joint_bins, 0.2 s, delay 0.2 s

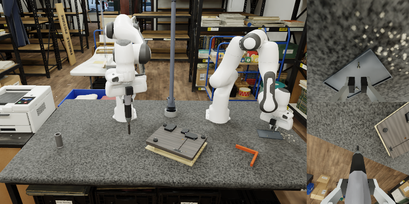R joints -20 -8 30 117 5 68 -17, 579 -250 399, 3 2 -100, -42 91 0, 32. L joints -43 15 -12 158 21 9 -125, 247 689 43, 0 0 -100, 76 65 0, 11. Camera 1585 -92 879, -90 -3 -44, -3 100 0

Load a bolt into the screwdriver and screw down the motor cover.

128 128 128 128 128 128 128 71 122 134 135 126 132 123 124 34
